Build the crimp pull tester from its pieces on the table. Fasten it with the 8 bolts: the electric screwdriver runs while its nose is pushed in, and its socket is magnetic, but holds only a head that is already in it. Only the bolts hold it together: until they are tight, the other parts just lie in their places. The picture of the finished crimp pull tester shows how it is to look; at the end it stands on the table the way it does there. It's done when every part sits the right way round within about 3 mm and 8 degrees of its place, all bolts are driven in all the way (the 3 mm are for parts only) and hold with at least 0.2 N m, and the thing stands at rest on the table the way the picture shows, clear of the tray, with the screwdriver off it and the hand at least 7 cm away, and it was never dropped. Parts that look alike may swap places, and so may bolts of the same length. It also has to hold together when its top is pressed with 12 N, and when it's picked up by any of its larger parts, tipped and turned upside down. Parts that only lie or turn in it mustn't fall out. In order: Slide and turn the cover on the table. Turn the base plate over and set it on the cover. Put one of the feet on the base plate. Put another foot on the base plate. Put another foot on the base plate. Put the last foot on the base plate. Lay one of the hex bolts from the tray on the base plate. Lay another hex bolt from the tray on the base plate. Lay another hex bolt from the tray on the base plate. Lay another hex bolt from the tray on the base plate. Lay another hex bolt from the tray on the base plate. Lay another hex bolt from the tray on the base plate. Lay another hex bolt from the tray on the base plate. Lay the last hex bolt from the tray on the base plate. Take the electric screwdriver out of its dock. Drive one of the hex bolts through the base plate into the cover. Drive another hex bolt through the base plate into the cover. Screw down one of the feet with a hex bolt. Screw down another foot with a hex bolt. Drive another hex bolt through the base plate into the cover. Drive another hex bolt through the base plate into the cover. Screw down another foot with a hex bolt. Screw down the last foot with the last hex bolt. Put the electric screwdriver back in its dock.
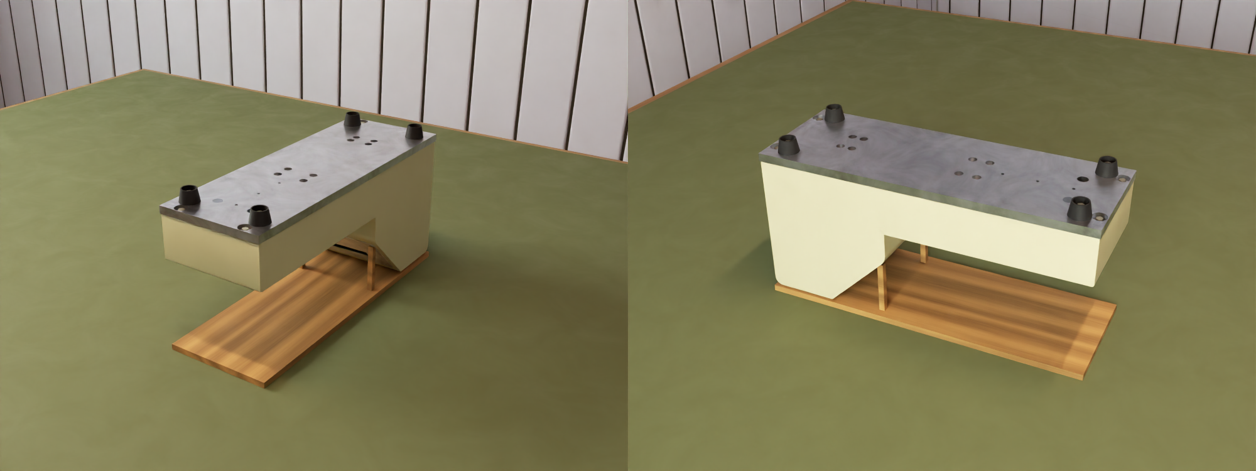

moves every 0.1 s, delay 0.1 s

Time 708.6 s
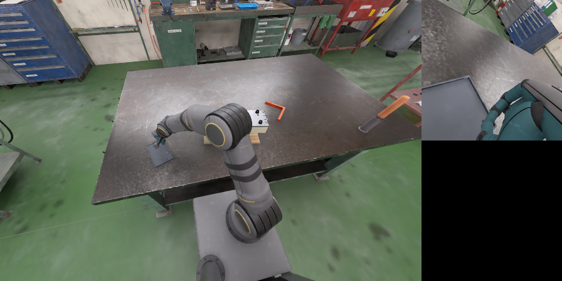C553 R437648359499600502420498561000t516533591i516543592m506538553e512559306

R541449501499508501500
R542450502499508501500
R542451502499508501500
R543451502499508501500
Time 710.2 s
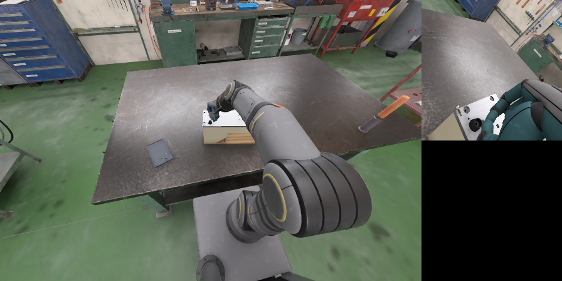C553 R505609363491600500456497590000t516533591i516543592m506538553e532545266

R567501502499513501500
R566503502499512502500
R565504503499512502500
R565506503499513502500
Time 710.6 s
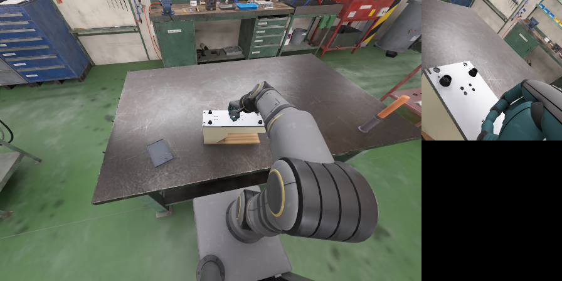C554 R529612361489599500473497596000t516533591i516543592m506538553e531547263

R566506502498513501500
R566508501498513501500
R565509501499512501500
R561512501499512501500
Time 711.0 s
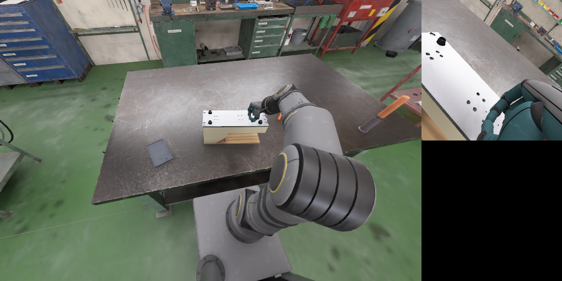C554 R547613361487599500485498599000t516533591i516543592m506538553e533547267

R554515501499510501500
R538519501499508501500
R522521501
R509516501
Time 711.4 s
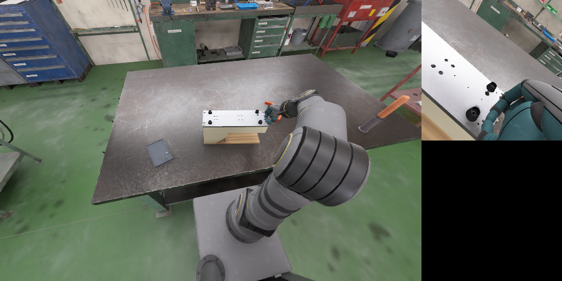C554 R565618362485599501497499600000t516533591i516543592m506538553e536547274

hold
hold
hold
hold
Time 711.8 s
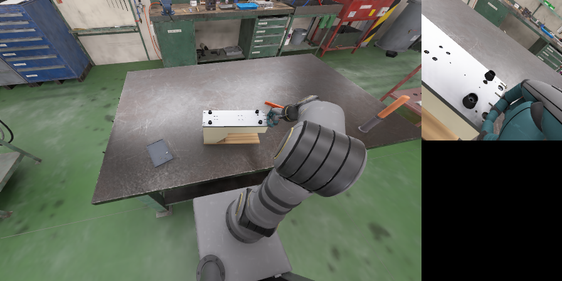C554 R567622362485599501499499600000t516533591i516543592m506538553e537547276

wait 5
Rt500506497
hold
hold
hold
hold
R501501501
R501502501
R501503501
R500503501
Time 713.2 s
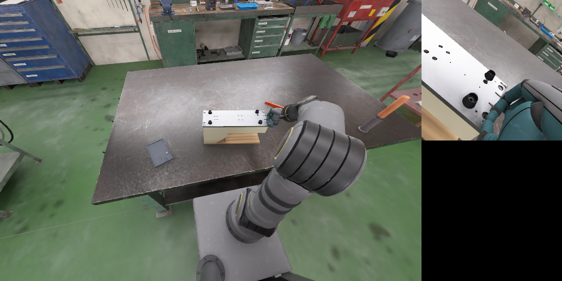C554 R568622362485599501499499600000t516533591i516543592m506538553e537547276

R500503501
R500503501
R500499500t499506497
hold
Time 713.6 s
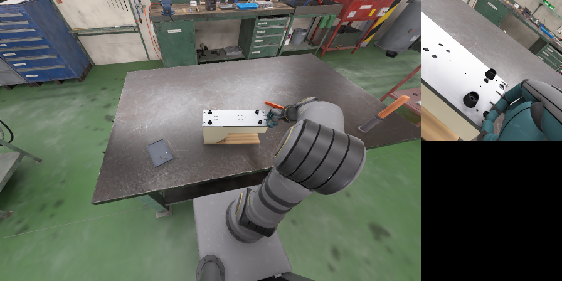C554 R568623362485599501499499600000t516533591i516543592m506538553e537547277

R500498500
hold
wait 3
R499500501
R498500501
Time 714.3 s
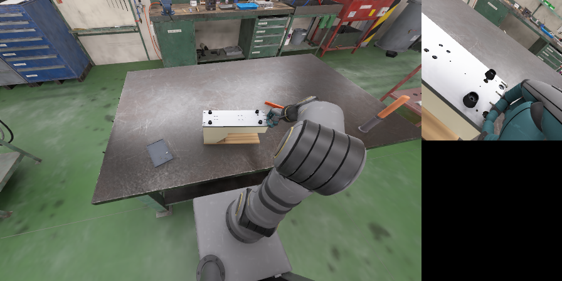C554 R567623362485599501499499600000t515533591i516543592m506538553e537547276

hold
R498501500
hold
hold
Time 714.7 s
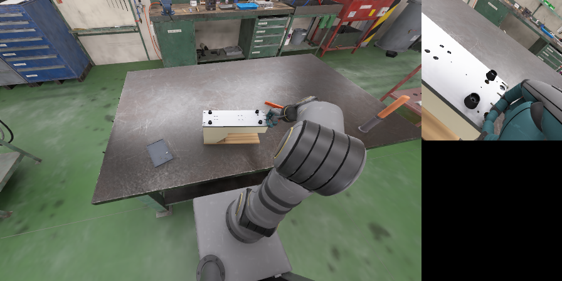C554 R567623362485599501499499600000t515533591i516543592m506538553e537547276

hold
R500500501
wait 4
Rt500504497i501495496
R500501500t500503498i501496497
Rm500500501
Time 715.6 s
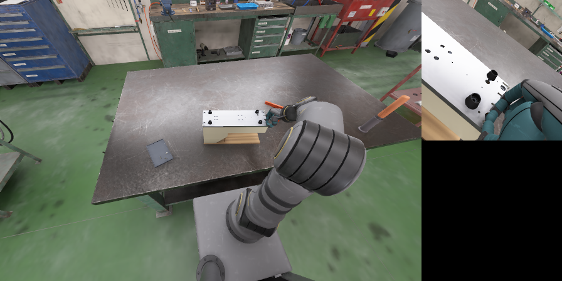C554 R567623362485599501499499600000t515533591i517543592m506538553e537547276

R500502500t500502499i500497498m500500502
Ri499498498m500499503
R499502501m500499503
Ri500498499m500499503
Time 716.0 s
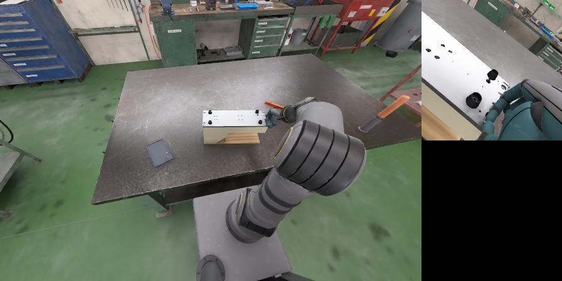C554 R567624362485599501499499600000t515532591i516543592m506537554e537547276

R498502501t500501499
Ri500498499m500500502
hold
Rm500500502
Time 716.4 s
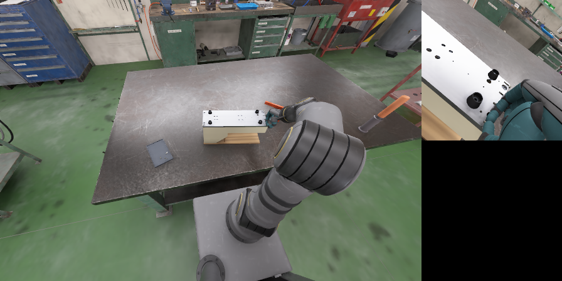C554 R567623364485599501498499600000t514532590i516543591m506536557e538547278

Ri500499499
hold
hold
hold
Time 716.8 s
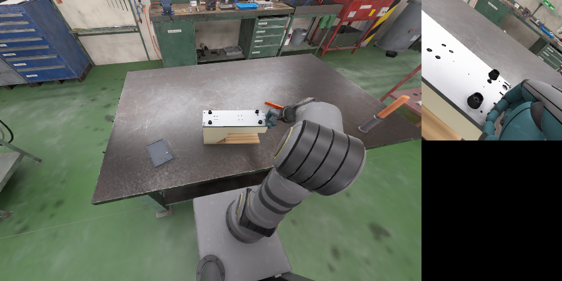C554 R567623364485599501498499600000t514532590i516543591m506536559e538546278

hold
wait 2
Ri500499500
Rt500501500
Rt500499500i500501500
